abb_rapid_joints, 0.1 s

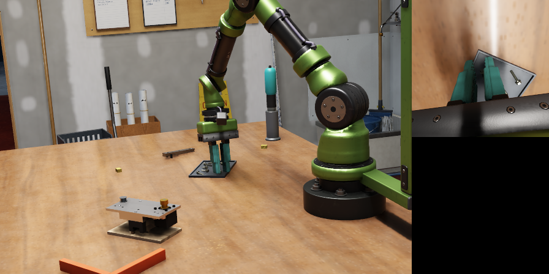R joints 49 36 -20 106 4 57 -11, 174 -348 20, -1 14 -99, 100 10 1, 16. Camera 561 1185 455, -22 -95 -22, -97 24 -7
MoveAbsJ [48.9,35.7,-20.2,106.2,3.6,57.3,-11.2], vmax, fine, tool0;
g_MoveTo 16.1;

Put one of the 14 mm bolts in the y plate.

g_MoveTo 0.0;
